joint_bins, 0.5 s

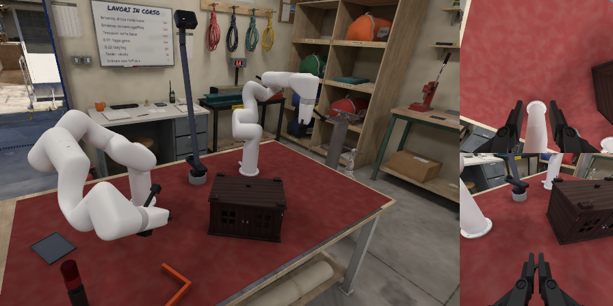R joints -84 51 76 112 -2 94 -125, 409 -339 180, -51 69 -51, 78 62 5, 6. L joints 30 -55 -35 132 -29 96 35, 299 470 330, 0 0 -100, 50 -87 0, 40. Camera 1110 -556 762, -74 52 -42, 55 83 5

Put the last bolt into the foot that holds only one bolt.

157 152 135 142 167 104 137 1 128 128 128 128 128 128 128 113
